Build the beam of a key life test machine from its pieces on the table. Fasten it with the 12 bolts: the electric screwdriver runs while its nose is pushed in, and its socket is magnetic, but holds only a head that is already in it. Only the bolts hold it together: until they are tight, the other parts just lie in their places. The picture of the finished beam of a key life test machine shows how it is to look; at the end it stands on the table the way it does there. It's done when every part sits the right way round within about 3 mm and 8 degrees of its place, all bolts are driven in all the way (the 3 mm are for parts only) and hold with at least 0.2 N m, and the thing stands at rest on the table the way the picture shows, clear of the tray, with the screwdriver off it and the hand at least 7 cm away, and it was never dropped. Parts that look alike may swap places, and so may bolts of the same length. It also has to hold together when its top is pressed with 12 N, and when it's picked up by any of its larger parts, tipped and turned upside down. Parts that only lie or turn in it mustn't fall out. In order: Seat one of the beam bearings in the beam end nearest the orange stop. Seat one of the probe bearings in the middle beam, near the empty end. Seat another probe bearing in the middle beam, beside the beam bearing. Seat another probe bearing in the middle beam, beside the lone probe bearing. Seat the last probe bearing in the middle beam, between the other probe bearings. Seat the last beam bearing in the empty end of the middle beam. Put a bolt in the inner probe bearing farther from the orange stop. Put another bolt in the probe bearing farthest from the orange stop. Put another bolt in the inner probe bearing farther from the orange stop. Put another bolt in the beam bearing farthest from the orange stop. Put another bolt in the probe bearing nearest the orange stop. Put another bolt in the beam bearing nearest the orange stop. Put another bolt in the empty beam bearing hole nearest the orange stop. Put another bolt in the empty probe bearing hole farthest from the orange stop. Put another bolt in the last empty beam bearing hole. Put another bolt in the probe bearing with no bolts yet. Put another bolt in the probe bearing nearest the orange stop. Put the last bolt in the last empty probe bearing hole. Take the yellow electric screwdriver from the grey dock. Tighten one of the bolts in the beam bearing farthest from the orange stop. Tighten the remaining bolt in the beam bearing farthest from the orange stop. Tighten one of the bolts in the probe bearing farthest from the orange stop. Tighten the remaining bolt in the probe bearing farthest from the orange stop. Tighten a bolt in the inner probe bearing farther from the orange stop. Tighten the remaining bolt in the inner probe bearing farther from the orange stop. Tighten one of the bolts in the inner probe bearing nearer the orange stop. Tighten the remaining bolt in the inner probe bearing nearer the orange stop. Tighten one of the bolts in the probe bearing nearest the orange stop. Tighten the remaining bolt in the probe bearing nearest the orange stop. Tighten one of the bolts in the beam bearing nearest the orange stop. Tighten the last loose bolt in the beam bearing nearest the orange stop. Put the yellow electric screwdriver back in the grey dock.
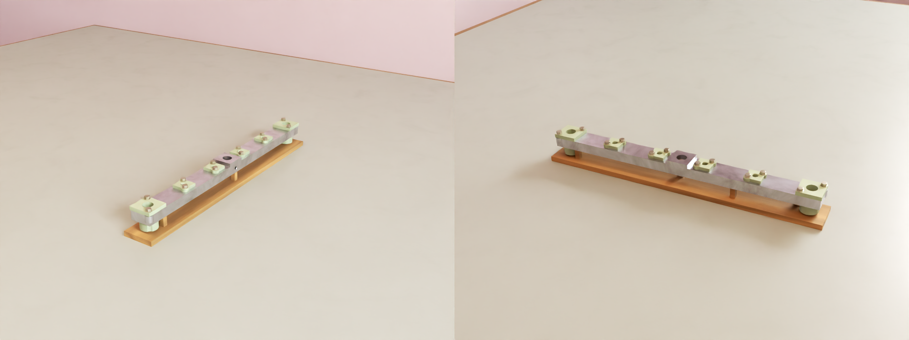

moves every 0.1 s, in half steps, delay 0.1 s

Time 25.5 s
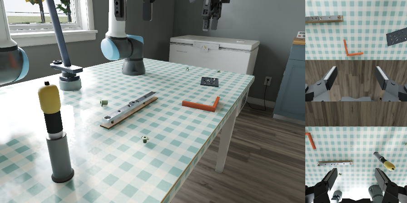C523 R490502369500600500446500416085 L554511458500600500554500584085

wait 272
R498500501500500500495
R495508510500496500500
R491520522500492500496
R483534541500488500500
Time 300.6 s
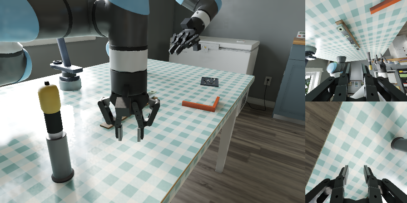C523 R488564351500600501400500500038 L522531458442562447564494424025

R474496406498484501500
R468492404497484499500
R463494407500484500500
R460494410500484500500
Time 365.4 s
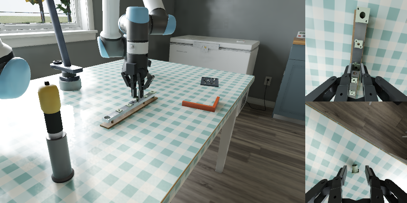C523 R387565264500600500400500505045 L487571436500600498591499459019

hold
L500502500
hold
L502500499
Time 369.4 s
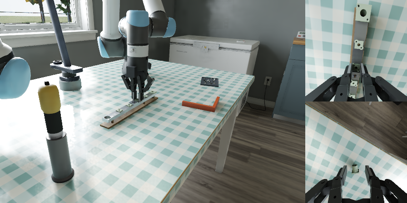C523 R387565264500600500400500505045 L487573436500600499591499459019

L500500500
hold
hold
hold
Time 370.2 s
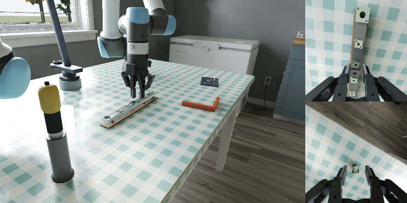C523 R387565264500600500400500505045 L487570436500600499591499459027

L499478498
hold
L500498500500500500500
hold
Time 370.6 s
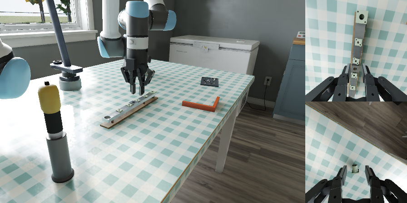C523 R387565264500600500400500505045 L487566436500600498591499459027

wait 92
R500500500500500500493
R501506506504496500500
R504512514509494499500
R506522525514490500500
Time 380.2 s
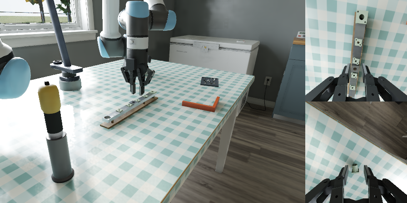C523 R388567266501600503400500503038 L487566436500600498591499459027

R506530529517486501500
R506534525514488500500
R504528514509492499500
R501518506
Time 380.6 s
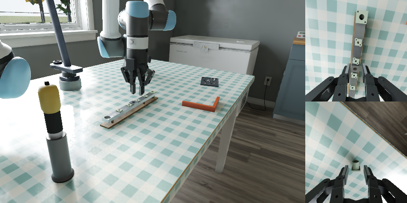C523 R389573271499599513400500495038 L487566436500600498591499459027

R501508502
R500502500
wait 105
R500502500
R500508500
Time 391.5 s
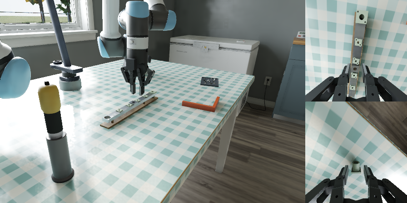C523 R389574271500599514400501494038 L487566436500600498591499459027

R500514500
R501518502
R501518502
R500516500
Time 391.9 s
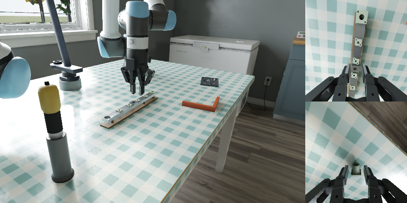C523 R389577271500599514400501494038 L487566436500600498591499459027

R500512500
hold
hold
R499500498500500500475
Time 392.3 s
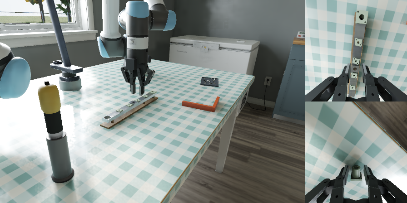C523 R389580272500599514400501494038 L487566436500600498591499459027

hold
R500500500
hold
hold
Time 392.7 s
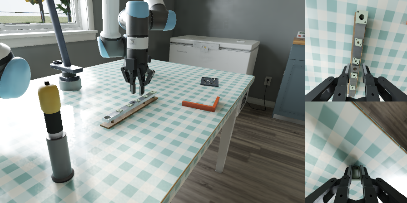C523 R389580271500599514400501494019 L487566436500600498591499459027

hold
R500500500500500500490
hold
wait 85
R500494500 L500494504
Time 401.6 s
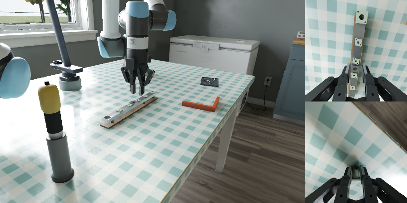C523 R389580271500599514400501494019 L487566436500600498591499459027

R500484500 L504486510
R500470500 L509472514
R502456499 L514458519497498499506
R508450502 L511444510493496500500
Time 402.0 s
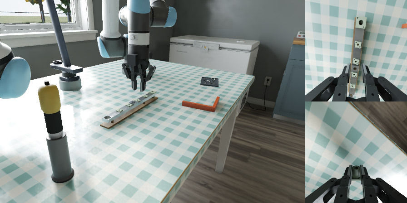C523 R389575271500599514400501494019 L488562438500600498591499459027

R520452506503498498500 L504434491488492500500
R543466513507498496500 L495428470481486500500
R570478522509498492500 L488422455474480500505
R588486527511496488500 L483418447471478499500
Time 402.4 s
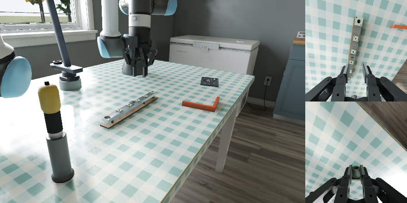C523 R396566273502599516400503493019 L488547435501599486594494467038

R596488532513496487500 L478416443469478500500
R595490535513498487500 L480414442469480500500
R593490539514498489500 L480414442469480500500
R590490542514498489500 L485424446471480499500
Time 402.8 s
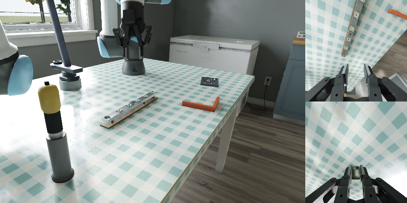C523 R417563281509596525401512491019 L484528422506593464598488486038

R589486543514498489500 L492444453476484499500
R590484550515498490500 L497476462483490499500
R589486555518498491500 L501510468491496501500
R588490561518498491500 L505530473496498500500
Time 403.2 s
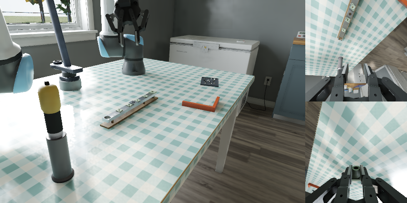C523 R439560293515591537402520491019 L482519412511587452599487498038

R589492562519500493500 L506536475
R585492564517500494500 L503528482
R580490563517498494500 L504516491
R578488567518498496500 L502508496
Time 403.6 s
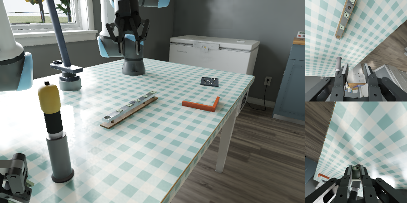C523 R456558305518586547403524493019 L483525408511586451599487499038

R572488570519500497500
R570488574519500497500
R569490572519500497500
R566492574519498500500 L500500500
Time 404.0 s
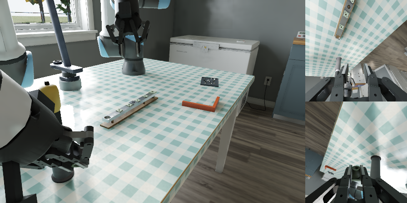C523 R474555323519578560404526496019 L483525408511586451599487499038

R563492578520498502500
R560488580520500502500
R558486584520500502500
R550488587518500503500
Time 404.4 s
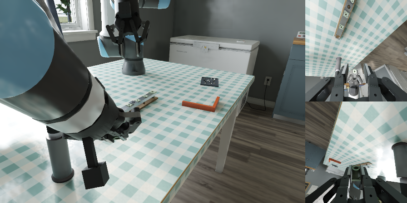C523 R485553339517570569403525498019 L483525408511586451599487499038

R539492592519500504500
R522492595518500505500
R505492594515500505500
R493492594513500506500
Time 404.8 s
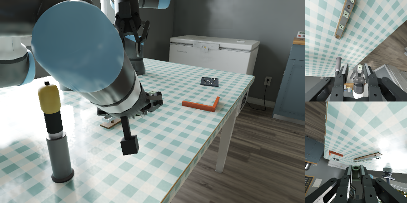C523 R492550362513560579402521501019 L483525408511586451599487499038

R485492597513500506500
R483490598513500506500
R485488599513500506500
R484488595511498507500
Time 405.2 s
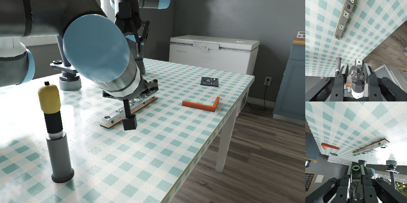C523 R490548381511554584401516502019 L483525408511586451599487499038

R483488589510498505500
R484482576509500504500
R487472555507500503500
R490468537
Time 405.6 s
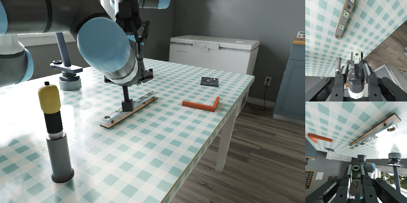C523 R486545399508548587401512502019 L483525408511586451599487499038

R493468526
R496474517
R499484506
hold
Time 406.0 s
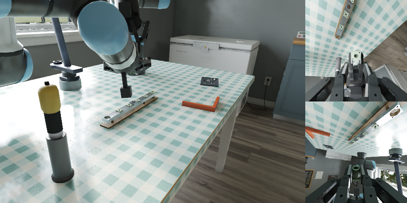C523 R485538404508548587401512502019 L483525408511586451599487499038

R500498500
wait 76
L499502503
L501506506501500502500
L502512511
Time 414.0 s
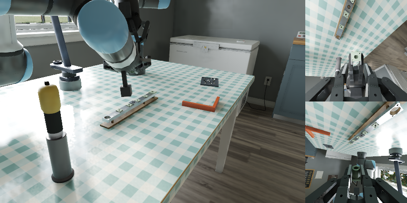C523 R485538404508548588401512502019 L483526408511586451599487499038

L501516513502500503500
L500518512
L501518506
L503514501
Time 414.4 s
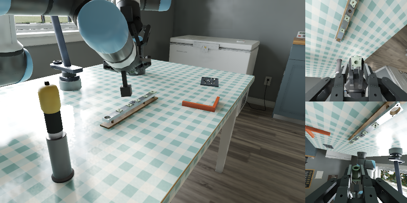C523 R485538404508548588401512502019 L484529410509587452599489499038

L503508501
hold
hold
hold
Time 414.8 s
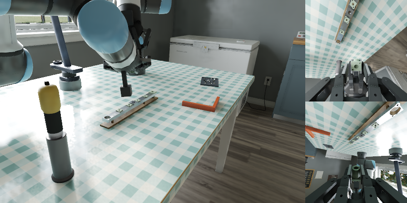C523 R485538404508548588401512502019 L484531411509587452599489499038

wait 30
L502502499
L502508496
L503510493
L501506494
L501504497
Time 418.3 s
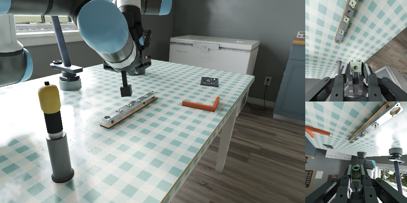C523 R485538404508548588401512502019 L484532410509587452599489499038

hold
hold
L500500500501502502481
hold
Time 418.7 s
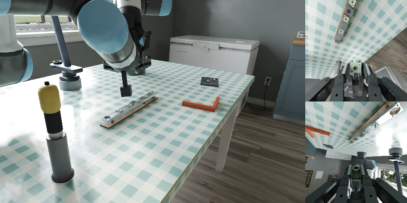C523 R485538404508548588401512502019 L484533409509587452599489499038

L500500500500500500500
hold
hold
hold
L500500500500500500490
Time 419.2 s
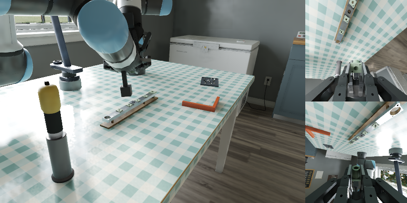C523 R485538404508548588401512502019 L484533410508587452599489498026

hold
hold
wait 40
R500500500500500500516
hold
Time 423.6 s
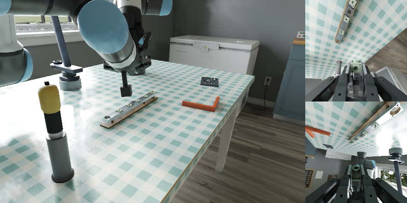C523 R485538404508548588401512502022 L484533410508587452599489498026

hold
hold
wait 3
R498498497
R499494487
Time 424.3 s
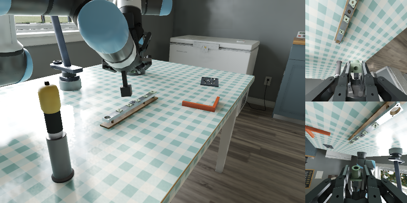C523 R485538404508548588401512502035 L484533410508587452599489498026

R499490472
R497488462
R496490455
R492490450497498499505 L499494503
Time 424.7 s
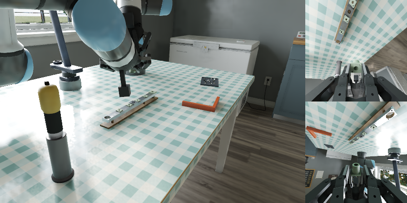C523 R484536399508548588401512502035 L484533410508587452599489498026

R487488449489494497500 L498486508
R483482450475486494505 L494486509503492501500
R478474450460476489500 L487494506508482505500
R474470448449468487507 L479512497514468510500
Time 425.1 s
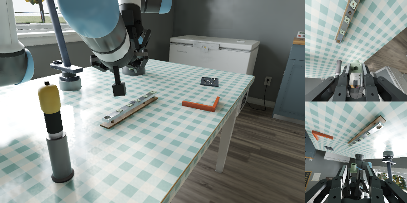C523 R482533388505555583401515496045 L484531411509588453599490500026

R470472448442466487500 L471536488518454517500
R471470447437464486506 L466554479522444519500
R477468448436462484500 L463558476523440521500
R476468447437464486504 L462562474523438521500
